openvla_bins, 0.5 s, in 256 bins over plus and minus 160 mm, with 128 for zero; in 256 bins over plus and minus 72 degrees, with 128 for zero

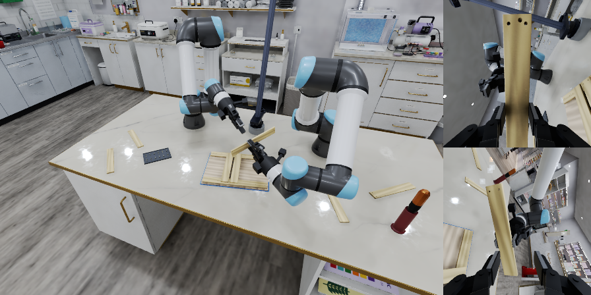R 83 -93 990, 47 75 -46, -19 -42 -89, 54. L 129 -3 965, -48 -63 61, 16 61 77, 36. Camera 805, -3 -80 -60

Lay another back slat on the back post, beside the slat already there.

128 128 128 128 128 128 161 104 131 111 146 131 127 96
